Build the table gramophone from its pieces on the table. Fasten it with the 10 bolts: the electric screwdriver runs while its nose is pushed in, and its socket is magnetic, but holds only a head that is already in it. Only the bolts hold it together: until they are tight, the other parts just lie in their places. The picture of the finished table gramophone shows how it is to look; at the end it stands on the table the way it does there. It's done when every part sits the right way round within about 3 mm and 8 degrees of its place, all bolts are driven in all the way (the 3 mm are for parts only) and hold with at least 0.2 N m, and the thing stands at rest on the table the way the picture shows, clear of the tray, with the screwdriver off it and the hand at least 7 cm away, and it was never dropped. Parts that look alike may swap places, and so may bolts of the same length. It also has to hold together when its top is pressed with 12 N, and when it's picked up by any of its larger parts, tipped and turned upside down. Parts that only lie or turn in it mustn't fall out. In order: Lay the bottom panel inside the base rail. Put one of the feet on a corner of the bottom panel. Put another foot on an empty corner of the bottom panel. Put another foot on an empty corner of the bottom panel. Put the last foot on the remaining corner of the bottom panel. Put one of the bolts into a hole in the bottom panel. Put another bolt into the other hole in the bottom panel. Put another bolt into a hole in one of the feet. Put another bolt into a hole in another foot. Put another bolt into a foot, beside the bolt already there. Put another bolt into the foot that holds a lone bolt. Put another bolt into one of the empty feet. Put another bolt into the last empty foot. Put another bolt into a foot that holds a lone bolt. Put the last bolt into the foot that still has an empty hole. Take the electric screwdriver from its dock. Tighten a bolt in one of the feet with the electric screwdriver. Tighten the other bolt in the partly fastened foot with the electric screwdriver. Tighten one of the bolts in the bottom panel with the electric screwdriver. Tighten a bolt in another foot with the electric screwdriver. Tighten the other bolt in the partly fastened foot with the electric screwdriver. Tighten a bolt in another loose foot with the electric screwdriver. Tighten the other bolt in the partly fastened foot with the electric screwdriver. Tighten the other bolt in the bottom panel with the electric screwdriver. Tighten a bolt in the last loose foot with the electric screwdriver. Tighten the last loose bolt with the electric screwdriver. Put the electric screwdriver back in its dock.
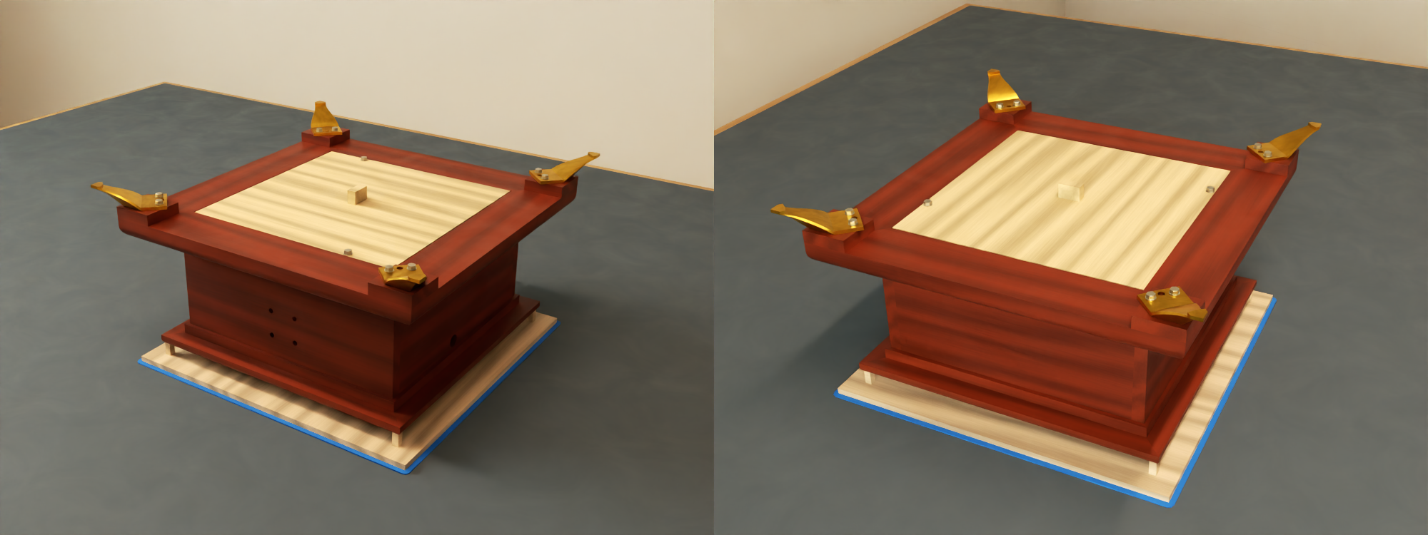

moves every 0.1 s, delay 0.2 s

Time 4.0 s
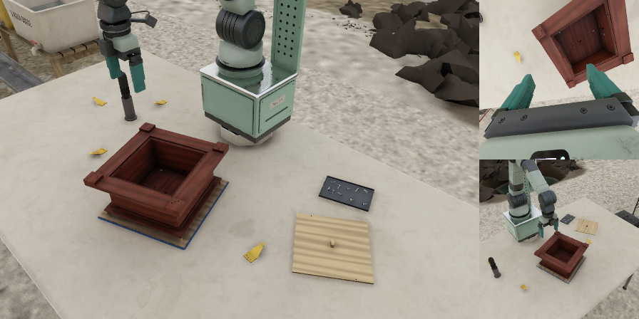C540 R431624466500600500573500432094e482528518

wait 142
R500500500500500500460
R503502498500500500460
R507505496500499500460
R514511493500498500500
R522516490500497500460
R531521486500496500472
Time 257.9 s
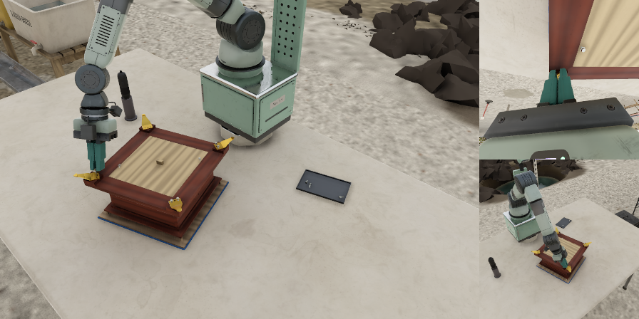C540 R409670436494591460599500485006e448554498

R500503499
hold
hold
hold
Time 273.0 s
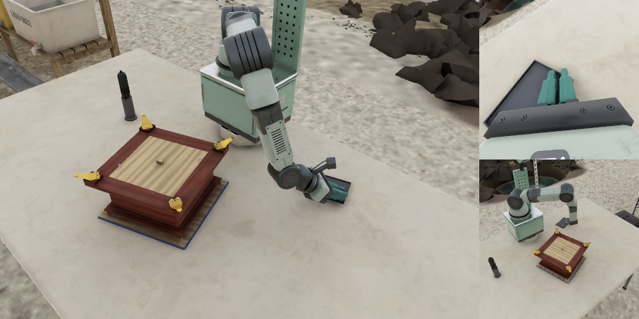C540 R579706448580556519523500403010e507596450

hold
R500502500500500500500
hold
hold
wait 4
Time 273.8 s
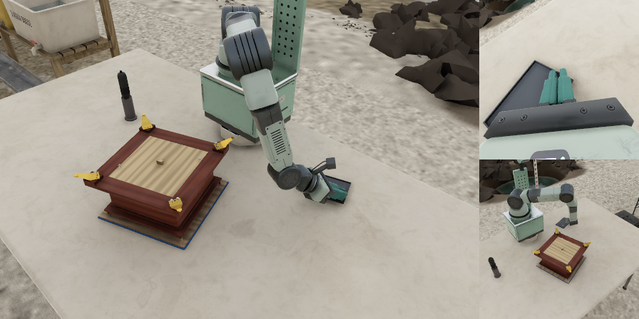C540 R579706448581556519523500403006e507597450

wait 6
R500501500
R500500500
R500496500
R500488500
R496478502501501501500
R487466507504502505500
R478460513508504508500
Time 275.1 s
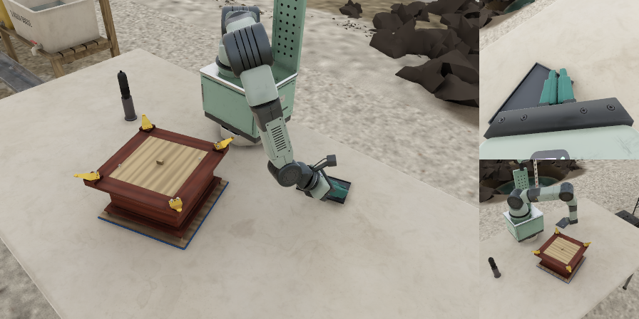C540 R578701448580556519522500403006e507591451

R470462518510505510500
R463467521510506512500
R460474522510506512500
R457477522511507513500
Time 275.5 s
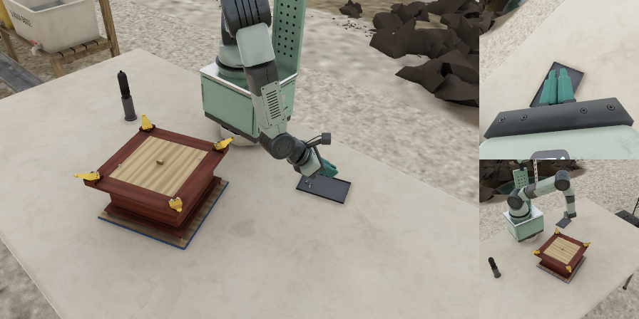C540 R566685455573565520514515402006e505569461

R456480521510507513500
R454483520509508513500
R453486519509508512500e502475523
R451487518509508513500
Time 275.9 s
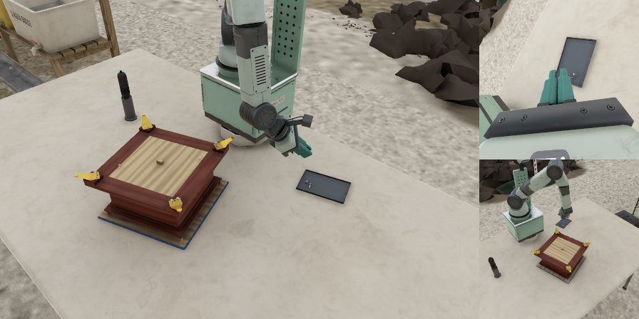C540 R547676464562575522498530405006e504553472

R451488517509508513500
R449490518509509513500
R447492518508509514500
R445493518507509514500
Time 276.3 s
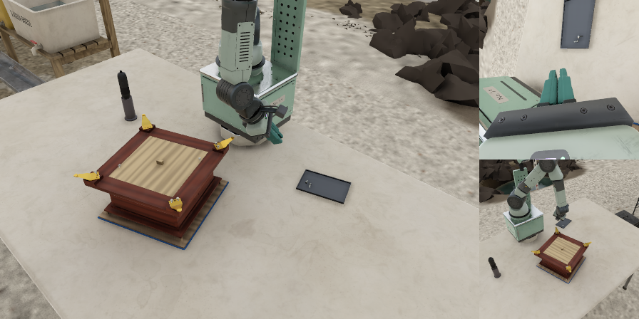C540 R525671472551583525479540411006e503544481

R445493516507510514500
R446493514507510515500
R446495513507510515500
R447497511506511515500
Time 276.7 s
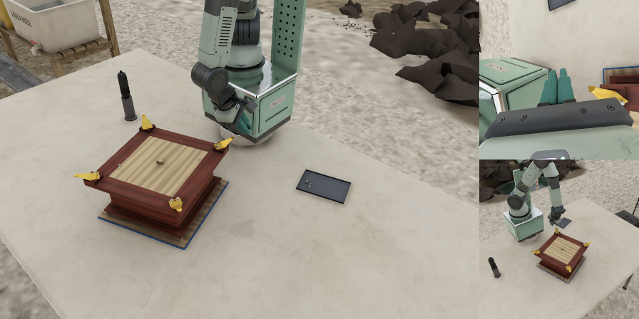C540 R502667478537589527458541419006e501540487

R446497509505511515500
R444497508505511516500
R443498508505512516500
R442499507504512516500
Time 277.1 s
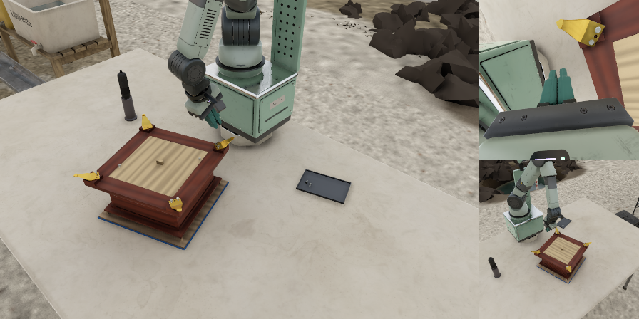C540 R479666483522593529437536431006e499540487

R441500505504513517500
R442501502503513518500
R443502500502514519500e501519478
R448503499501513519500
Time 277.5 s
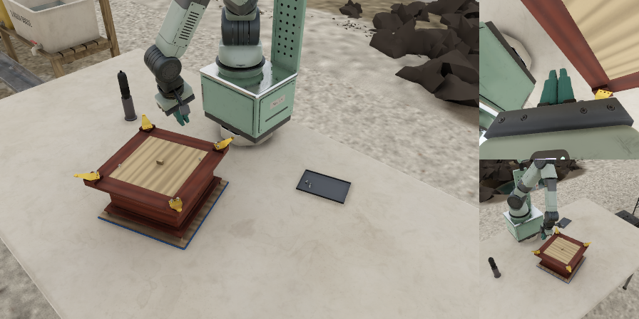C540 R454666485505595531418521447006e497544482

R457504498501512517500
R470505498500509512500
R485506499500504507500
R495505500
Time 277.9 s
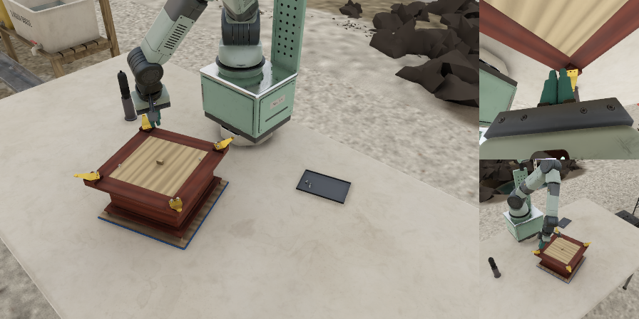C540 R436667484489594532407502463006e497552474

hold
hold
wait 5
R500502501
R501504502
